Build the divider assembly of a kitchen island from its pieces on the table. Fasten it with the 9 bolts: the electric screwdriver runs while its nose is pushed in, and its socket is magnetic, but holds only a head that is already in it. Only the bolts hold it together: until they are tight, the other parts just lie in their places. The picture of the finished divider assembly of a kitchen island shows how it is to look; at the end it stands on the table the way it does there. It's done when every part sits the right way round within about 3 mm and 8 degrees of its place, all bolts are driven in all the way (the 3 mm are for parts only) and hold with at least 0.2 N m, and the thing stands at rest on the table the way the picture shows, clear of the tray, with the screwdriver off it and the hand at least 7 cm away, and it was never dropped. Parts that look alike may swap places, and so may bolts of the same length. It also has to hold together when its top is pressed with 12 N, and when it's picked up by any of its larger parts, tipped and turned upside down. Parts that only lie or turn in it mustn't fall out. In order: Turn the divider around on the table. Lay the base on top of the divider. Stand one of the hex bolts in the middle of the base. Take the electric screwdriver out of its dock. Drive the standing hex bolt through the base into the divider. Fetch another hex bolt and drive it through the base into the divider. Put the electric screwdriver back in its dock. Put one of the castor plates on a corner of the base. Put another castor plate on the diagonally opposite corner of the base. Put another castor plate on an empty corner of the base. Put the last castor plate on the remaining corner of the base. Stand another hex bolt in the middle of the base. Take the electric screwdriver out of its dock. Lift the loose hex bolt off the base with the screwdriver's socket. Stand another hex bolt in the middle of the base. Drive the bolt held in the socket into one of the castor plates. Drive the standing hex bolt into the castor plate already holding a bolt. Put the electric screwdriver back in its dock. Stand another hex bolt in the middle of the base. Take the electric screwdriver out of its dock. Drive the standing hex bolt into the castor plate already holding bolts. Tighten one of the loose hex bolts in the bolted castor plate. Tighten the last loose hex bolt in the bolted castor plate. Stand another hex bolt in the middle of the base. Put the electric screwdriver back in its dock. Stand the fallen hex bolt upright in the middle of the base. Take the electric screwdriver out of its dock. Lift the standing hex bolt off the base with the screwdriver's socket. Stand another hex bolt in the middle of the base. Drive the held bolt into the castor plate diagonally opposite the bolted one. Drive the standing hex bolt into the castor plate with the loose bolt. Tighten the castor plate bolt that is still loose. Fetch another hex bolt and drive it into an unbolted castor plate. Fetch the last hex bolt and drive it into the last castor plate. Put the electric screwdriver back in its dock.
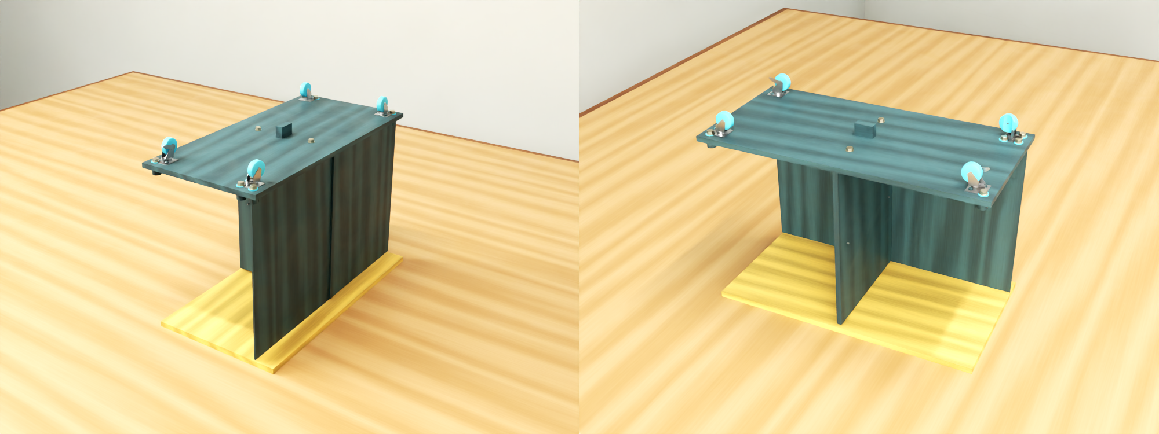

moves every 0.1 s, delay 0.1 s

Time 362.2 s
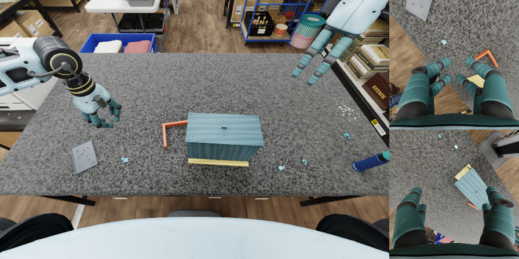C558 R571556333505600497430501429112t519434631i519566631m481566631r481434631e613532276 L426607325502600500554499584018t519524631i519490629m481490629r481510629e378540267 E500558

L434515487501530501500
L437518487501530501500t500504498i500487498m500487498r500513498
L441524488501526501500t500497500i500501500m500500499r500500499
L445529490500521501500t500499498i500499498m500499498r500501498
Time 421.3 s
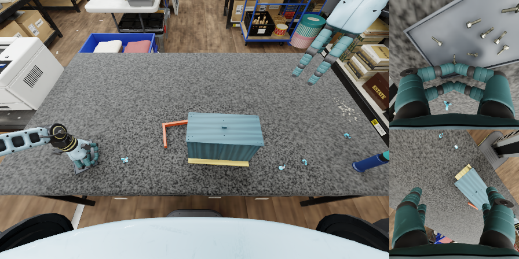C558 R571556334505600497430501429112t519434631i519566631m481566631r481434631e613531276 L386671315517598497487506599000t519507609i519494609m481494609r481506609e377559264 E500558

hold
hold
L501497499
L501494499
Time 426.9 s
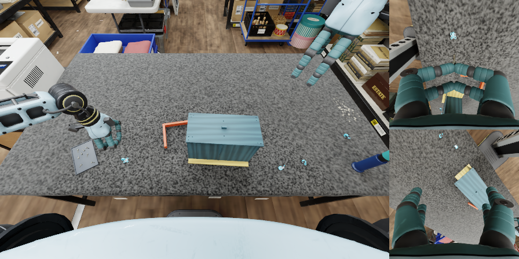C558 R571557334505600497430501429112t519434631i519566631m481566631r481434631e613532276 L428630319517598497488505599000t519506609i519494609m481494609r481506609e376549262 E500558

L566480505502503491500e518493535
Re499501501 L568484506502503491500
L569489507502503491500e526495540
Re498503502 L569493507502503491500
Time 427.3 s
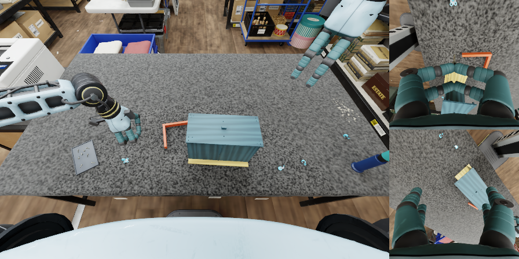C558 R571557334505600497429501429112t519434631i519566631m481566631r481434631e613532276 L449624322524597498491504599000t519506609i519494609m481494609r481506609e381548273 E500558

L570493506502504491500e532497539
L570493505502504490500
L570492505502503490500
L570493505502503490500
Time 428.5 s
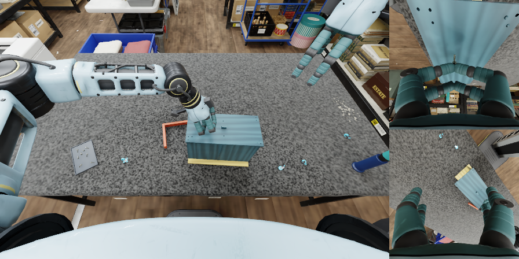C558 R571557333505600497430501429112t519434631i519566631m481566631r481434631e613532276 L517616328549587498503501600000t519506609i519494609m481494609r481506609e419549303 E500558

L545496504502501494500
L533497503502501495500
L520498502
hold
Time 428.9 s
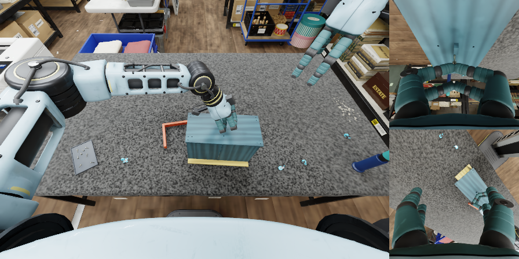C558 R571557333505600497430501429112t519434631i519566631m481566631r481434631e612532276 L534614329555583497505500600000t519506609i519494609m481494609r481506609e431552306 E500558

hold
hold
hold
hold
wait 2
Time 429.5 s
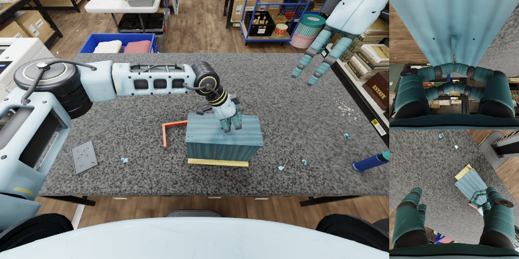C558 R571557333505600497430501429112t519434631i519566631m481566631r481434631e612532276 L537614329556583498505499600000t519506609i519494609m481494609r481506609e433553306 E500558

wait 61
L500501499500500496500
L503504498499501486500
L505508498499501479500
L503509498499500477500
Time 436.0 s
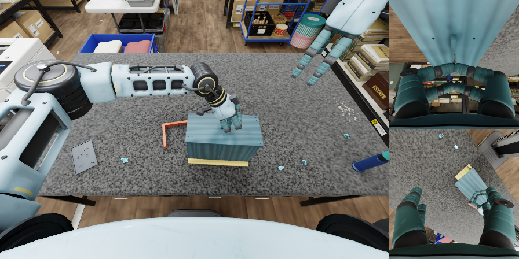C558 R571557333505600497430501429112t519434631i519566631m481566631r481434631e612532276 L537615329560580497505499600000t519506609i519494609m481494609r481506609e431555306 E500558

L500508499499500480500
L496506499
L493503499500500495500
L493500500500499502500
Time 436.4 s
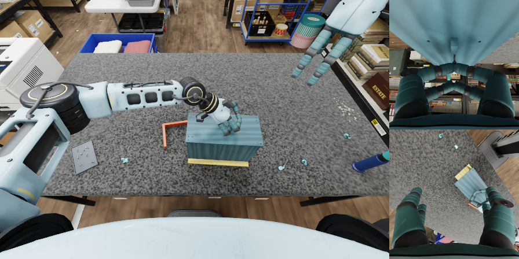C558 R571556333505600497430501429112t519434631i519566631m481566631r481434631e613532276 L539617329576565496506500600000t519506609i519494609m481494609r481506609e426565303 E500558

L494498499501500508500
L495498499501500511500
L496499499501500510500
L496500498500500507500
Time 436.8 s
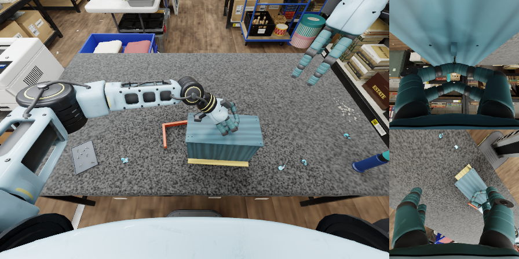C558 R571557333505600497430501429112t519434631i519566631m481566631r481434631e613532276 L537617329572569497505499600000t519506609i519494609m481494609r481506609e425563303 E500558

L496499499
hold
L498499499
hold
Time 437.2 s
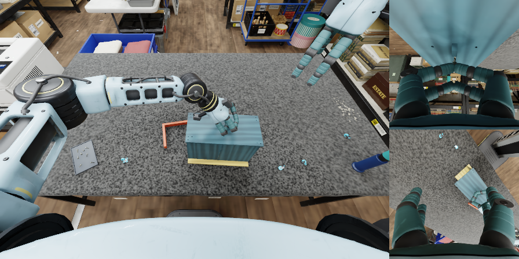C558 R571557333505600497430501429112t519434631i519566631m481566631r481434631e612532276 L536617329568573497505500600000t519506609i519494609m481494609r481506609e426560304 E500558

L500500498
hold
hold
hold
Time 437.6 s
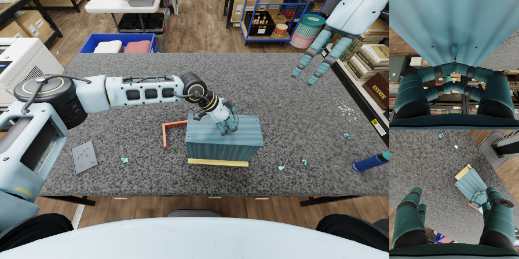C558 R571557333505600497430501429112t519434631i519566631m481566631r481434631e612532276 L536617329568573496505500600000t519506609i519494609m481494609r481506609e427560304 E500558

L499499499
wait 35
L499500499
L498501499
L498502499
L499502499
L499502499
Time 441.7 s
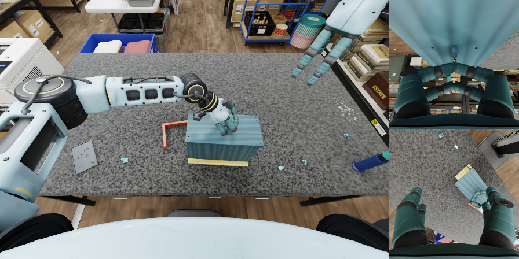C558 R571557333505600497430501429112t519434631i519566631m481566631r481434631e612532276 L536618329568573496506500600000t519506609i519494609m481494609r481506609e427560304 E500558

hold
L499502499
hold
L499502499
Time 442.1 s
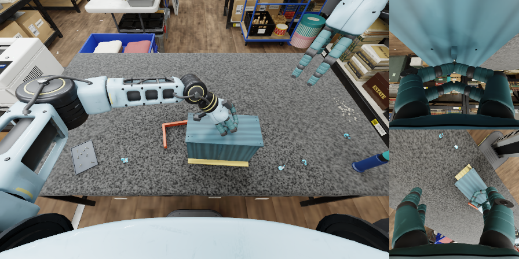C558 R571557333505600497430501429112t519434631i519566631m481566631r481434631e612532276 L536619329568573496506500600000t519506609i519494609m481494609r481506609e427561304 E500558

L499502499
hold
hold
hold
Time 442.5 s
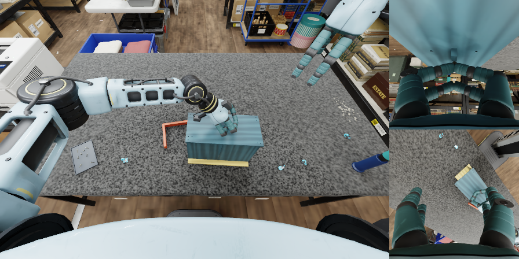C558 R571557333505600497430501429112t519434631i519566631m481566631r481434631e612532276 L536619329568573496506500600000t519506609i519494609m481494609r481506609e427561304 E500558

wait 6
L499500499
L499500498
L499501498
hold
hold
hold
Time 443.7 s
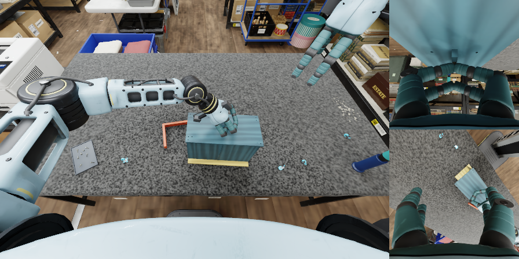C558 R571557333505600497430501429112t519434631i519566631m481566631r481434631e612532276 L536620329568573496506500600000t519506609i519494609m481494609r481506609e427561304 E500558

hold
hold
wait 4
L499499499
hold
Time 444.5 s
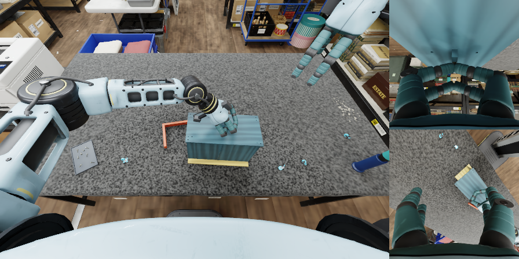C558 R571557333505600497430501429112t519434631i519566631m481566631r481434631e612532276 L536620329568573496506500600000t519506609i519494609m481494609r481506609e427561304 E500558

L499498499
hold
hold
hold
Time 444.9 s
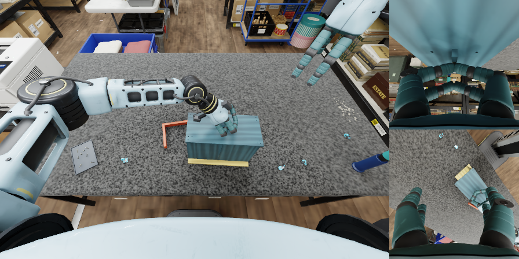C558 R571557333505600497430501429112t519434631i519566631m481566631r481434631e612532276 L536619329568573496506500600000t519506609i519494609m481494609r481506609e427561304 E500558

hold
hold
hold
hold
hold
hold
hold
hold
hold
L499500499
hold
hold
hold
hold
hold
hold
hold
hold
L499499498
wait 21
Lt500498498i500504497m500504497r500496497
Lt500499500i500501499m500501499r500499499
Lt500504500i500496500m500496500r500504500
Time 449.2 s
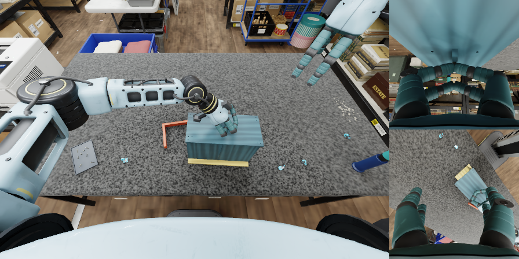C558 R571557333505600497430501429112t519434631i519566631m481566631r481434631e612532276 L536619329568573496506500600000t519506609i519494609m481494609r481506609e427561304 E500558

hold
Lt500503500m500497500
Lr500502500
hold
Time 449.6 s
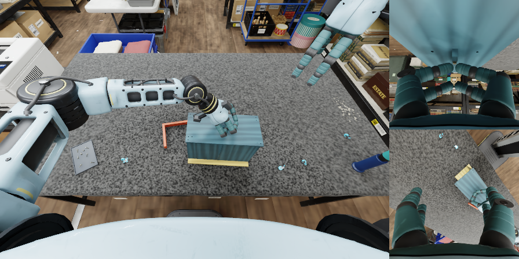C558 R571557333505600497430501429112t519434631i519566631m481566631r481434631e612532276 L536619329568573496506500600003t519510609i519490609m481490609r481509609e427561304 E500558

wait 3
L498499499
L497497499
L496493499
L495487499e496490501
L495482498500500502500i500499500m500499500
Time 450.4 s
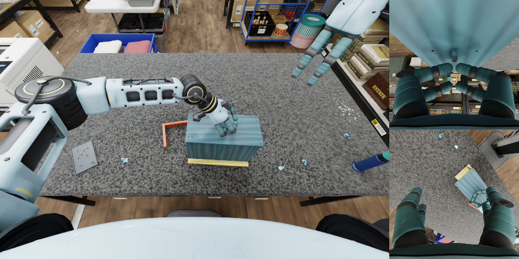C558 R571557333505600497430501429112t519434631i519566631m481566631r481434631e612532276 L535618329568573496505500600003t519510609i519490609m481490609r481510609e426561304 E500558

L497484498501500507500
L502489498501500514500t500501500r500501500
L505494499501500519500
L508497499502500523500i500499500m500499500
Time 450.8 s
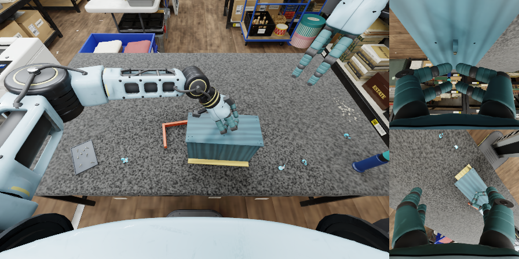C558 R571556333505600497430501429112t519434631i519566631m481566631r481434631e613531276 L535614329561579497506500600005t519510609i519489609m481489609r481510609e428555305 E500558

L508498499502500524500t500501500
L508498499502500524500r500501500
L508498499502500524500
L508498498502500524500t500501500i500499500m500499500
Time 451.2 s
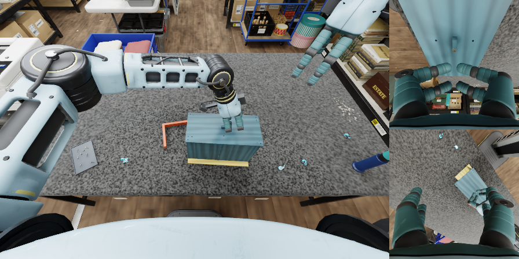C558 R571556333505600497430501429112t519434631i519566631m481566631r481434631e612531276 L536614329539592498506500600006t519511609i519489609m481489609r481511609e440547306 E500558

L508498498502500521500
L506498497502500517500
L504498498502500511500
hold
